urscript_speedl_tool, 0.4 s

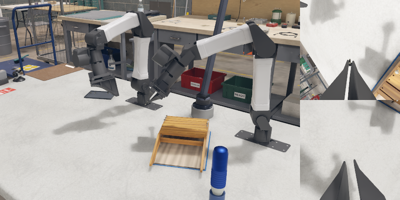R -148 481 1241, 25 90 -35, 23 -41 -88, 14. L -13 476 1144, -63 77 -6, 77 61 -18, 6. Camera 618, -1 38 92, 100 2 0

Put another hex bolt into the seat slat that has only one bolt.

speedl(in_tool([-0.083, -0.203, -0.040, 0.24, -0.28, -0.64]), a=5) # right
rq_move(212) # right
speedl(in_tool([-0.047, 0.069, 0.005, -0.70, 0.06, -0.39]), a=5) # left
rq_move(248) # left
